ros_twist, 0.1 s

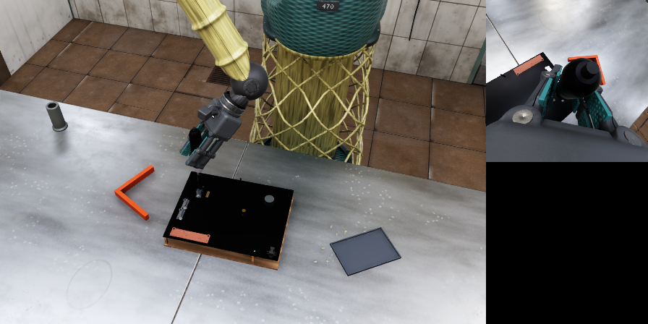R 635 -301 943, 35 -54 -76, -85 -53 -2, 29. Base. Camera 1410 -82 1762, -68 -9 -73, -13 99 0

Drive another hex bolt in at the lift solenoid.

twist: {linear: {x: 0.010, y: 0.004, z: -0.001}, angular: {x: 0.00, y: 0.00, z: 0.00}}
gripper: {position: 0.000}
cmd_vel: {linear: {x: 0.000, y: 0.000}, angular: {z: 0.00}}
